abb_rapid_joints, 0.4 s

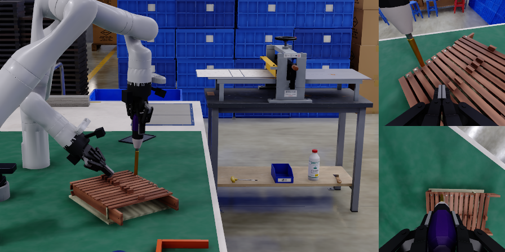R joints 22 42 -38 70 21 74 -23, 458 55 223, -5 7 -100, 57 -81 -8, 34. L joints 60 42 -21 130 -85 -58 22, 357 16 86, 72 0 -70, -9 -99 -9, 0. Camera 585 -1731 669, 2 97 -24, 100 -2 0
T_ROB_R: MoveAbsJ [22.2,41.7,-38.2,70.2,20.7,74.0,-22.6], vmax, fine, tool0;
T_ROB_R: g_MoveTo 33.6;
T_ROB_L: MoveAbsJ [60.5,42.0,-21.4,129.9,-84.9,-58.0,22.5], vmax, fine, tool0;
T_ROB_L: g_MoveTo 0.0;

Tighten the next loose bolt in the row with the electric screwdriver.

T_ROB_R: MoveAbsJ [21.9,41.6,-38.2,71.0,20.7,73.0,-22.7], vmax, fine, tool0;
T_ROB_R: g_MoveTo 23.8;
T_ROB_L: MoveAbsJ [60.3,42.5,-21.4,129.8,-84.6,-57.6,22.5], vmax, fine, tool0;
T_ROB_L: g_MoveTo 0.2;
